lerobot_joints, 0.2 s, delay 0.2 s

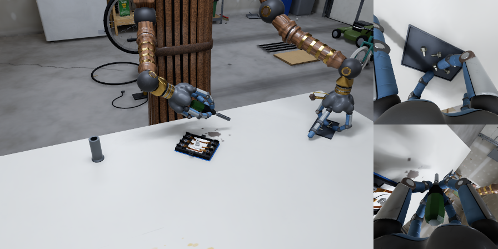R joints 19 -13 -4 89 57 -86 -91, 452 -87 110, 17 83 -53, 33 46 83, 27, tips 0 -24 178, 25 -1 178, 1 23 178, -22 -1 179. L joints 12 21 13 53 -5 -74 -10, 634 438 6, 0 0 -100, -98 -21 0, 20, tips 0 20 163, 144 0 159, 0 -20 162, -146 0 157. Torso joints 627. Base. Camera 1401 -571 745, -77 32 -56, 38 93 1
{"right_j1.pos": 19.1, "right_j2.pos": -13.0, "right_j3.pos": -3.6, "right_j4.pos": 89.1, "right_j5.pos": 57.2, "right_j6.pos": -85.8, "right_j7.pos": -90.8, "right_grip.pos": 14, "right_thumb_x.pos": 0.0, "right_thumb_y.pos": -24.1, "right_thumb_z.pos": 178.2, "right_index_x.pos": 25.1, "right_index_y.pos": -1.4, "right_index_z.pos": 178.1, "right_middle_x.pos": 0.6, "right_middle_y.pos": 22.6, "right_middle_z.pos": 177.9, "right_ring_x.pos": -21.6, "right_ring_y.pos": -0.8, "right_ring_z.pos": 178.6, "left_j1.pos": 11.9, "left_j2.pos": 21.5, "left_j3.pos": 13.1, "left_j4.pos": 53.1, "left_j5.pos": -5.0, "left_j6.pos": -74.0, "left_j7.pos": -10.5, "left_grip.pos": 10, "left_thumb_x.pos": 0.0, "left_thumb_y.pos": 20.1, "left_thumb_z.pos": 163.0, "left_index_x.pos": 144.5, "left_index_y.pos": -0.4, "left_index_z.pos": 159.0, "left_middle_x.pos": 0.1, "left_middle_y.pos": -19.8, "left_middle_z.pos": 162.4, "left_ring_x.pos": -145.6, "left_ring_y.pos": 0.0, "left_ring_z.pos": 157.5, "t1.pos": 627.5, "forward.pos": 0.0, "left.pos": 0.0, "turn_left.pos": 0.0}

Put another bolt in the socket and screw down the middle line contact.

{"right_j1.pos": 19.1, "right_j2.pos": -13.0, "right_j3.pos": -3.6, "right_j4.pos": 89.3, "right_j5.pos": 57.2, "right_j6.pos": -85.8, "right_j7.pos": -90.7, "right_grip.pos": 6, "right_thumb_x.pos": -3.0, "right_thumb_y.pos": 4.8, "right_thumb_z.pos": 160.2, "right_index_x.pos": -7.2, "right_index_y.pos": -2.3, "right_index_z.pos": 158.7, "right_middle_x.pos": 0.1, "right_middle_y.pos": -12.5, "right_middle_z.pos": 154.8, "right_ring_x.pos": 17.6, "right_ring_y.pos": -1.1, "right_ring_z.pos": 150.2, "left_j1.pos": 12.0, "left_j2.pos": 21.6, "left_j3.pos": 13.2, "left_j4.pos": 52.7, "left_j5.pos": -5.0, "left_j6.pos": -73.6, "left_j7.pos": -10.5, "left_grip.pos": 8, "left_thumb_x.pos": 0.0, "left_thumb_y.pos": 16.1, "left_thumb_z.pos": 163.0, "left_index_x.pos": 146.5, "left_index_y.pos": -0.4, "left_index_z.pos": 157.7, "left_middle_x.pos": 0.2, "left_middle_y.pos": -16.8, "left_middle_z.pos": 162.9, "left_ring_x.pos": -145.7, "left_ring_y.pos": 0.0, "left_ring_z.pos": 157.4, "t1.pos": 627.6, "forward.pos": 0.0, "left.pos": 0.0, "turn_left.pos": 0.0}
